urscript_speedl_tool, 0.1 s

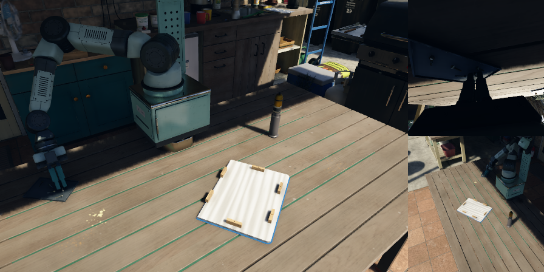R -481 676 724, 33 81 -48, 82 0 57, 9. Camera 697, 0 55 84, 100 -1 0

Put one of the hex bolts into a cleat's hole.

speedl(in_tool([0.000, 0.000, 0.000, 0.00, 0.00, 0.00]), a=5)
rq_move(254)
